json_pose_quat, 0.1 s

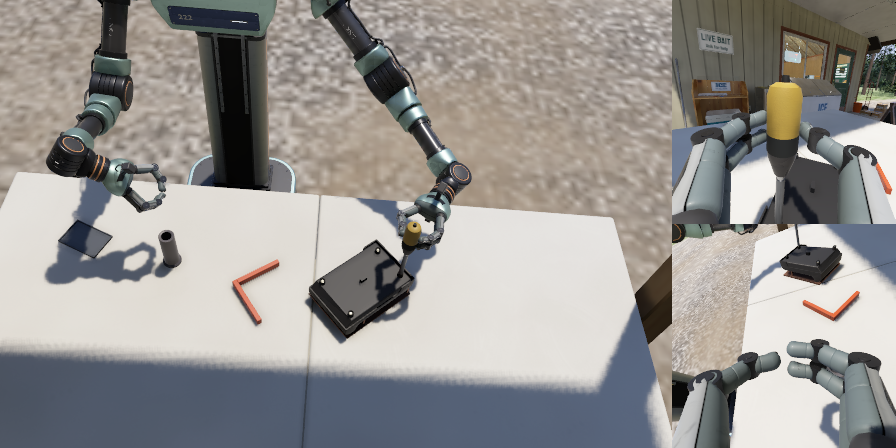R 547 -74 956, -7 82 -57, 97 -7 -22, 6, tips 0 -12 130, 12 11 130, -12 11 130. L 645 519 990, 86 -50 10, -51 -86 0, 30, tips 0 23 144, 12 -24 146, -12 -24 146. Base. Camera 1479 285 2164, -59 4 -81, -3 100 7
{"right": {"position": [0.547, -0.074, 0.956], "rotation": [0.382, -0.683, -0.563, -0.266], "gripper": 0.006, "thumb": [0.000, -0.012, 0.130], "index": [0.012, 0.011, 0.130], "middle": [-0.012, 0.011, 0.130]}, "left": {"position": [0.645, 0.519, 0.990], "rotation": [0.193, 0.648, -0.177, 0.716], "gripper": 0.030, "thumb": [0.000, 0.023, 0.144], "index": [0.012, -0.024, 0.146], "middle": [-0.012, -0.024, 0.146]}, "base": [0.000, 0.000, 0.000]}

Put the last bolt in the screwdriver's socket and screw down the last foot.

{"right": {"position": [0.547, -0.074, 0.955], "thumb": [0.000, -0.013, 0.129], "middle": [-0.012, 0.011, 0.131]}, "left": {"position": [0.645, 0.521, 0.984], "rotation": [0.193, 0.651, -0.177, 0.713], "gripper": 0.015, "thumb": [0.000, 0.000, 0.135], "index": [0.012, -0.005, 0.140], "middle": [-0.012, -0.004, 0.139]}}
